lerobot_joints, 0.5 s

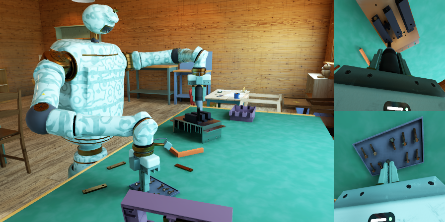R joints 60 49 -63 89 97 -103 5, 511 -313 17, -1 0 -100, 89 -45 -1, 4. L joints 107 43 -95 96 130 -109 18, 526 224 218, 0 1 -100, 94 34 1, 37. Torso joints 279. Base. Camera 880 -937 445, -40 88 -23, 91 41 -1
{"right_j1.pos": 60.3, "right_j2.pos": 48.6, "right_j3.pos": -63.4, "right_j4.pos": 89.1, "right_j5.pos": 97.2, "right_j6.pos": -102.8, "right_j7.pos": 4.5, "right_grip.pos": 3, "left_j1.pos": 107.1, "left_j2.pos": 43.2, "left_j3.pos": -94.9, "left_j4.pos": 96.3, "left_j5.pos": 130.1, "left_j6.pos": -109.3, "left_j7.pos": 17.9, "left_grip.pos": 34, "t1.pos": 278.6, "forward.pos": 0.0, "left.pos": 0.0, "turn_left.pos": 0.0}

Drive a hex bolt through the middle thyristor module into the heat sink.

{"right_j1.pos": 60.4, "right_j2.pos": 48.5, "right_j3.pos": -63.4, "right_j4.pos": 89.0, "right_j5.pos": 97.3, "right_j6.pos": -102.9, "right_j7.pos": 4.5, "right_grip.pos": 0, "left_j1.pos": 106.2, "left_j2.pos": 43.5, "left_j3.pos": -94.7, "left_j4.pos": 96.4, "left_j5.pos": 129.2, "left_j6.pos": -108.4, "left_j7.pos": 17.5, "left_grip.pos": 25, "t1.pos": 278.3, "forward.pos": 0.0, "left.pos": 0.1, "turn_left.pos": 0.0}
